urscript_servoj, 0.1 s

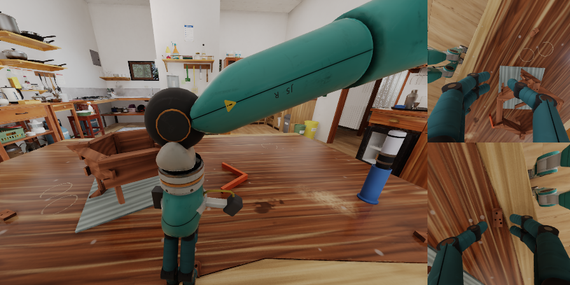R joints 89 27 -93 97 -99 70 101, 373 18 54, 0 0 -100, -98 18 0, 38, tips 0 -28 145, 12 27 147, -12 27 147. L joints 100 84 -84 101 -74 87 62, 448 338 292, 0 0 -100, 91 41 0, 29, tips 0 24 146, 12 -23 147, -12 -23 146. Torso joints 484. Base. Head -5 20. Camera 201 -9 321, 93 -9 -34, -9 -100 0
servoj([1.5613, 0.4627, -1.6233, 1.7008, -1.7197, 1.2180, 1.7694]) # right
rq_move(178) # right
set_thumb([0.000, -0.028, 0.145]) # right
set_index([0.012, 0.027, 0.147]) # right
set_middle([-0.012, 0.027, 0.147]) # right
servoj([1.7457, 1.4581, -1.4728, 1.7607, -1.2900, 1.5241, 1.0793]) # left
rq_move(196) # left
set_thumb([0.000, 0.024, 0.146]) # left
set_index([0.012, -0.023, 0.147]) # left
set_middle([-0.012, -0.023, 0.146]) # left
set_torso([0.484])
set_base([0.000, 0.000, 0.0000])
set_head([-0.0946, 0.3512])

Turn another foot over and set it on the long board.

servoj([1.5395, 0.4452, -1.6369, 1.6714, -1.7380, 1.2019, 1.7513]) # right
rq_move(213) # right
set_thumb([0.000, -0.017, 0.142]) # right
set_index([0.012, 0.017, 0.144]) # right
set_middle([-0.012, 0.017, 0.144]) # right
rq_move(195) # left
